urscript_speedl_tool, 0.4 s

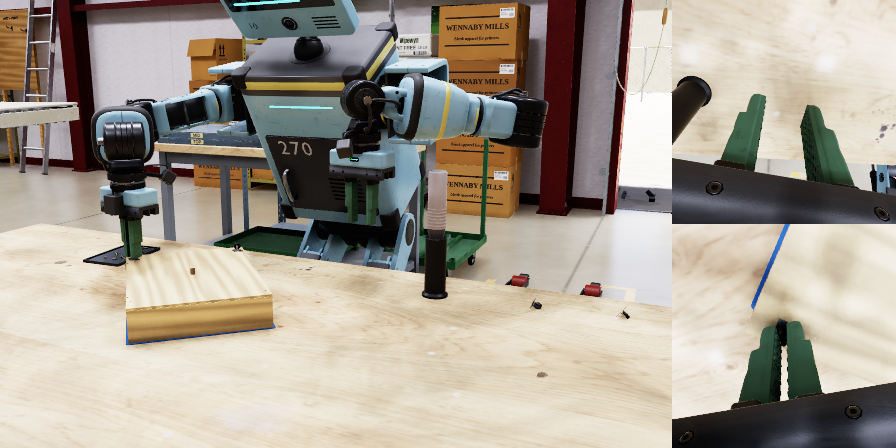R -388 333 1240, 0 100 0, 82 0 -57, 7. L 45 261 1195, 0 100 0, -81 0 58, 29. Base. Camera 1168, 0 22 97, 100 1 0

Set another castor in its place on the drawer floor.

speedl(in_tool([0.000, 0.000, 0.000, 0.00, 0.00, 0.00]), a=5) # right
rq_move(188) # right
speedl(in_tool([0.000, 0.000, 0.000, 0.00, 0.00, 0.00]), a=5) # left
rq_move(188) # left
set_base([0.000, 0.000, 0.000])
